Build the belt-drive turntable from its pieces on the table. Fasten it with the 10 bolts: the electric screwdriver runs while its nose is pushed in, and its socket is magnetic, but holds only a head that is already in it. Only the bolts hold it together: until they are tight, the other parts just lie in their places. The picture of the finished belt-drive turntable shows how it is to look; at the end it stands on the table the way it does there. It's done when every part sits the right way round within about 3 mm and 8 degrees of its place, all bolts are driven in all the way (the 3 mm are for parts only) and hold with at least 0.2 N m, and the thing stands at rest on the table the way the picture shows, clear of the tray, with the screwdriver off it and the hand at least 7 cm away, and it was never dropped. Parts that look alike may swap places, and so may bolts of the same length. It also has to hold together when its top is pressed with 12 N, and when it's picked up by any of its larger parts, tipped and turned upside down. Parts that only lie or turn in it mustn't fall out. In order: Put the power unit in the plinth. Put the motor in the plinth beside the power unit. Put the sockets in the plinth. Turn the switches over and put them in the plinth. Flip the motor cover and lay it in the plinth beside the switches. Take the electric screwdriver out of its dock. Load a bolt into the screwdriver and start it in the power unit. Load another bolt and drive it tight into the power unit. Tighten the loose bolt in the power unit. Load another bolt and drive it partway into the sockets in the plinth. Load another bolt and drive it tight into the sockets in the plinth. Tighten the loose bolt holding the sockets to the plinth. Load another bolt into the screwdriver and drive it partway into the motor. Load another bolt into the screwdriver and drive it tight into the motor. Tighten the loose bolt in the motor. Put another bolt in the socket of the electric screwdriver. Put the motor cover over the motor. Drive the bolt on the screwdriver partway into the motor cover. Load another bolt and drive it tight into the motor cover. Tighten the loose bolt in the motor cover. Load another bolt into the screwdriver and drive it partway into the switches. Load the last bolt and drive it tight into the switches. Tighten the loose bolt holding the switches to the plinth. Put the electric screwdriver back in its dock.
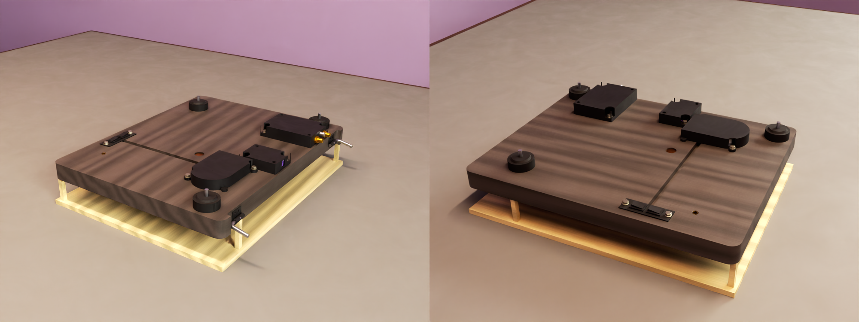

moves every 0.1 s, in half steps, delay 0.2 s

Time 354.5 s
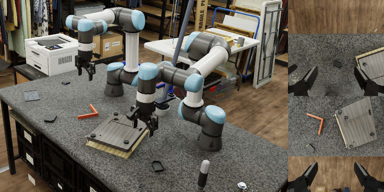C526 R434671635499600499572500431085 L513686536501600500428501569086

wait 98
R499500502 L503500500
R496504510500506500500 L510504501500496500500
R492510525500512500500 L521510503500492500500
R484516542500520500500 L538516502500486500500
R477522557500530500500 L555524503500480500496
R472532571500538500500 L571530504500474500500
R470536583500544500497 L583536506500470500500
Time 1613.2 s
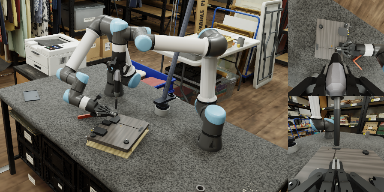C526 R474729642595522477476499403002 L477672642500600498403501524033

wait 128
L502502501
L500514503
L500522503
L502524501
L502520501
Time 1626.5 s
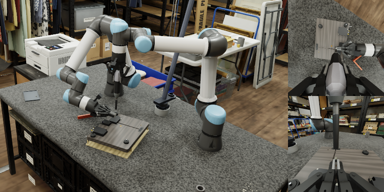C526 R474729642595522477476499403002 L477674643500600498403501524033

L500514500
L498510499
L498504499
L500502500
L502502501
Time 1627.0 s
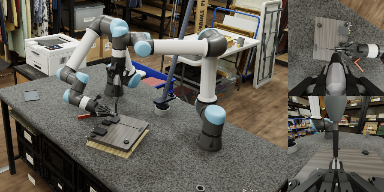C526 R474729642595522477476499403002 L477679643500600498403501524033

hold
L500500500
hold
L501500498
hold
L500500497
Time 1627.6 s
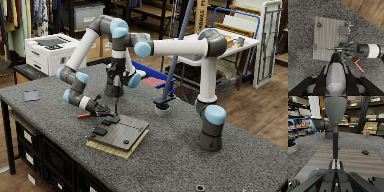C526 R474729642595522477476499403002 L477680643500600498403501524033

L497500497
L496498502
L497498503
L500500503500500500500
L503500503
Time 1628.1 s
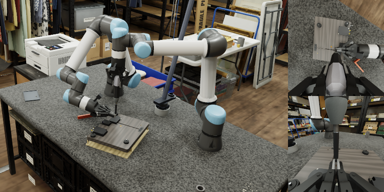C526 R474729642595523477476499403002 L477680642501600498403501524033

hold
L503498500
L500498497
L498498499
L496500502
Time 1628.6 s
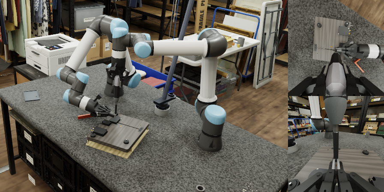C526 R474729642595523477476499403002 L477680643500600497403501524033

L497500503
L500500503
L503498503
L503498500
L501500498
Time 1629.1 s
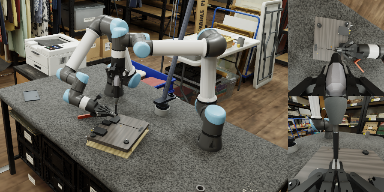C526 R474729642595523477476499403002 L477680643501600497403502524033

L500500497
L498500499
L497500500
hold
L500500503
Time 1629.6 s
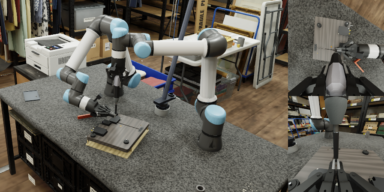C526 R474729642595523477476499403002 L477680642501600498403501524033

hold
L502498501
L500498500503506500500
L500500500503522500500
L500500500503540500500
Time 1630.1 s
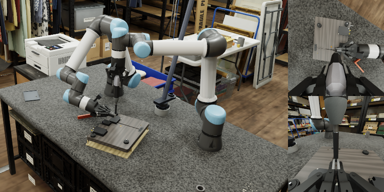C526 R474729642595523477476499403002 L477680643501600497403502524033

L500500500502550501500
L500502500502550501500
L500502500500544500500
L500500500500530500500
L500500500500504500500
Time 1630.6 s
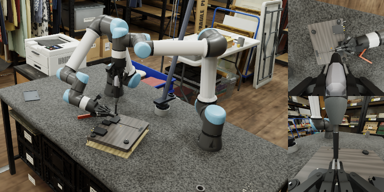C526 R474730642595523477476499403002 L477680643500600497418502557033

L499502502502486501500
L499502502502488501500
hold
L500500500
hold
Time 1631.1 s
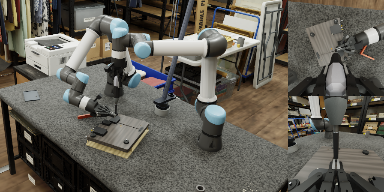C526 R474730642595523477476499403001 L477680643500600497421502561033

hold
hold
hold
hold
hold
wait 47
